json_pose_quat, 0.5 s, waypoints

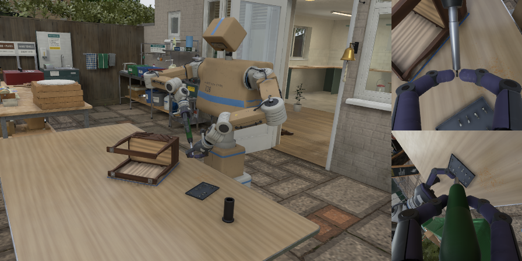R 302 52 227, 24 68 -69, -57 -48 -67, 23, tips 0 -19 145, 0 20 146. L 337 149 126, 0 -71 -71, -97 18 -19, 5, tips 0 12 130, 0 -11 131. Base. Camera 1124 1257 654, -56 -78 -28, -82 57 4
{"right": {"position": [0.302, 0.052, 0.227], "rotation": [0.391, -0.860, 0.329, 0.009], "gripper": 0.023, "thumb": [0.000, -0.019, 0.145], "index": [0.000, 0.020, 0.146]}, "left": {"position": [0.337, 0.149, 0.126], "rotation": [0.231, 0.563, -0.733, 0.304], "gripper": 0.005, "thumb": [0.000, 0.012, 0.130], "index": [0.000, -0.011, 0.131]}, "base": [0.000, 0.000, 0.000]}

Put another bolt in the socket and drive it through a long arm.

{"right": {"position": [0.302, 0.050, 0.230], "gripper": 0.008, "thumb": [0.000, 0.008, 0.132], "index": [0.000, -0.021, 0.123]}, "left": {"position": [0.340, 0.161, 0.120], "rotation": [0.214, 0.533, -0.761, 0.302], "gripper": 0.011, "thumb": [0.000, 0.014, 0.130], "index": [0.000, -0.014, 0.131]}}
